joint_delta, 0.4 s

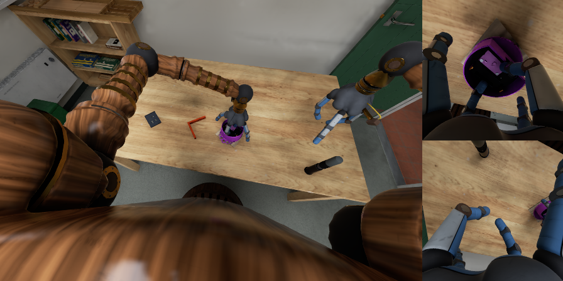R joints 79 90 -90 122 90 -90 -21, 540 -424 297, 0 1 -100, 43 90 1, 24, tips 0 -22 179, 146 0 157, 0 22 179, -146 0 157. L joints 17 81 -112 101 80 -73 -122, 551 -36 67, -7 5 -100, 88 -47 -9, 48, tips 0 35 178, 116 0 177, 0 -32 177, -116 0 177. Torso joints 365. Base. Camera 97 8 827, 42 8 -90, 18 -98 0

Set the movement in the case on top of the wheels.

R498501500498501499500501t500500500i500500500m500500500r501500500 L499499495502492502485485t500490495i500500500m500514493r500500500 B500500500
